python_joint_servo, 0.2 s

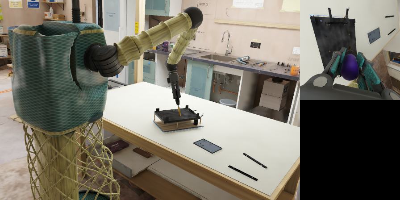R joints 120 24 33 104 111 73 -71, 681 -239 210, -21 -42 -88, -74 -53 42, 32. Torso joints 741. Base. Camera -808 -1197 800, 73 59 -34, 64 -77 4
arm.servo_j([2.092, 0.419, 0.583, 1.817, 1.931, 1.274, -1.234])
arm.gripper.move(0.032)
torso.move(0.741)
base.move(0.000, 0.000, 0.000)

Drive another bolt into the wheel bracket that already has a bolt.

arm.servo_j([2.108, 0.433, 0.570, 1.828, 1.942, 1.243, -1.096])
arm.gripper.move(0.000)
